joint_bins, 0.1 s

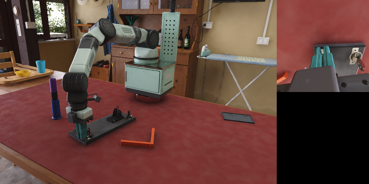R joints 10 78 33 57 -39 58 24, 618 22 802, -5 0 -100, -2 -100 0, 6. Camera 1125 572 1240, -82 -47 -33, -51 86 2

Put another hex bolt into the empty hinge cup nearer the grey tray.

129 129 130 128 126 128 129 0
